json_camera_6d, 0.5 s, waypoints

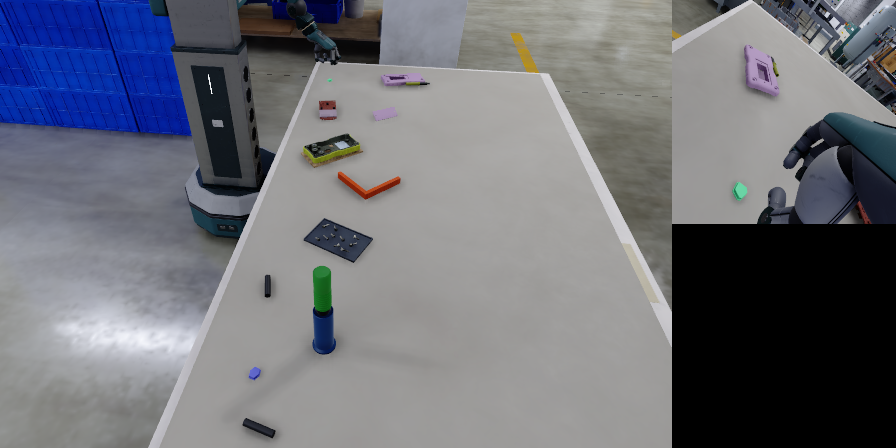R -34 -634 1809, 3 72 69, 89 30 -34, 15, tips 17 26 106, 17 68 108, 6 44 74. Base. Camera 1551, 0 -75 -66
{"arm": {"position": [-0.034, -0.634, 1.809], "rotation": [0.456, -0.627, 0.631, 0.890, 0.300, -0.345], "gripper": 0.015, "thumb": [0.017, 0.026, 0.106], "index": [0.017, 0.068, 0.108], "middle": [0.006, 0.044, 0.074]}, "base": [0.000, 0.000, 0.000]}

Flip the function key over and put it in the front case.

{"arm": {"position": [-0.029, -0.584, 1.868], "rotation": [0.466, -0.640, 0.611, 0.884, 0.307, -0.352], "gripper": 0.015, "thumb": [0.017, 0.025, 0.106], "index": [0.017, 0.067, 0.108], "middle": [0.006, 0.044, 0.074]}, "base": [0.000, 0.000, 0.000]}
